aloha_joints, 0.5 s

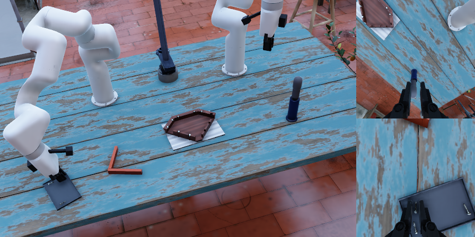R joints -9 31 -25 111 33 55 -145, 511 -551 40, 0 29 -96, 100 2 0, 13. L joints 54 -40 -37 125 -23 89 73, 390 328 338, 0 0 -100, -76 65 0, 17. Camera 1536 -288 1113, -73 15 -67, 27 96 -7
[0.935, -0.692, -0.641, 2.180, -0.395, 1.546, 1.281, 0.20, -0.155, 0.534, -0.433, 1.930, 0.574, 0.968, -2.531, 0.15]

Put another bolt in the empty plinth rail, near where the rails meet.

[0.935, -0.692, -0.641, 2.180, -0.395, 1.546, 1.281, 0.19, -0.384, 0.695, -0.349, 1.675, 0.688, 1.333, -2.635, 0.15]
